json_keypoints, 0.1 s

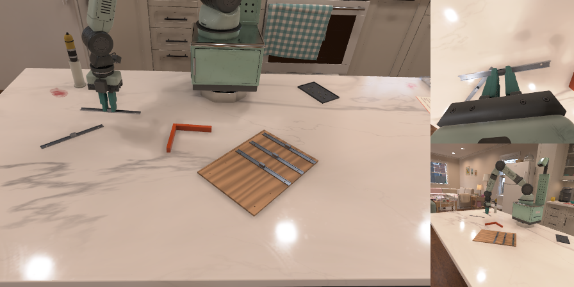R 248 -392 71, 0 -1 -100, 8 100 -1, 17. Camera 1155 -93 649, -78 5 -62, 3 100 4
{"arm": {"points": [247.2, -390.9, 190.8, 246.2, -410.2, 71.0, 249.1, -373.6, 70.7]}}

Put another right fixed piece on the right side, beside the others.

{"arm": {"points": [274.8, -345.4, 194.4, 271.8, -360.5, 74.4, 278.5, -331.1, 74.3]}}
